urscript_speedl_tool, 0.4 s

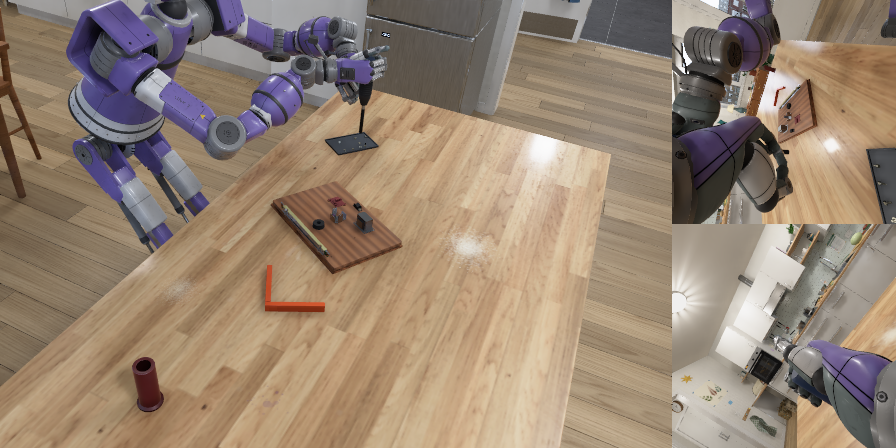R 172 610 1531, 70 -9 71, 71 -2 -70, 0, tips 66 95 80, 22 45 82, 5 42 80, -11 39 78. L 122 774 1574, 54 80 -24, 38 2 92, 0, tips 17 -39 105, 20 -52 107, 7 -45 63, -10 -43 56. Base. Camera 1717, 5 62 79, 100 -8 0

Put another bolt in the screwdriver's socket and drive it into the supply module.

speedl(in_tool([0.000, -0.001, 0.000, 0.00, 0.00, 0.00]), a=5) # right
rq_move(255) # right
set_thumb([0.000, 0.000, 0.000]) # right
set_index([0.000, 0.000, 0.000]) # right
set_middle([0.000, 0.000, 0.000]) # right
set_ring([0.000, 0.000, 0.000]) # right
speedl(in_tool([-0.056, -0.045, -0.098, 0.22, -0.47, 0.74]), a=5) # left
rq_move(254) # left
set_thumb([0.000, 0.000, 0.000]) # left
set_index([0.000, 0.000, 0.000]) # left
set_middle([0.000, 0.000, 0.000]) # left
set_ring([0.000, 0.000, 0.000]) # left
set_base([0.000, 0.000, 0.000])
